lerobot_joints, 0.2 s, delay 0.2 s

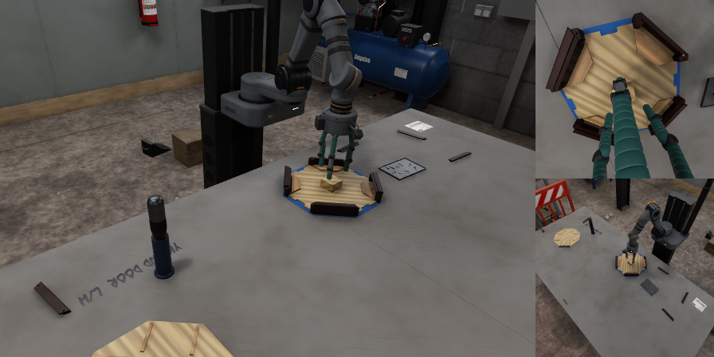R joints -8 22 18 129 -9 38 126, 485 -41 74, 0 0 -100, -51 86 0, 78. Torso joints 665. Base. Camera 1186 -953 715, -63 57 -52, 65 76 4
{"j1.pos": -8.4, "j2.pos": 21.9, "j3.pos": 17.8, "j4.pos": 129.1, "j5.pos": -9.5, "j6.pos": 38.4, "j7.pos": 126.1, "grip.pos": 61, "t1.pos": 665.5, "forward.pos": 0.0, "left.pos": 0.0, "turn_left.pos": 0.0}

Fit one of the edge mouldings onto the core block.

{"j1.pos": -8.9, "j2.pos": 22.0, "j3.pos": 17.7, "j4.pos": 129.2, "j5.pos": -10.1, "j6.pos": 38.3, "j7.pos": 127.1, "grip.pos": 61, "t1.pos": 665.5, "forward.pos": 0.0, "left.pos": -58.5, "turn_left.pos": 0.0}
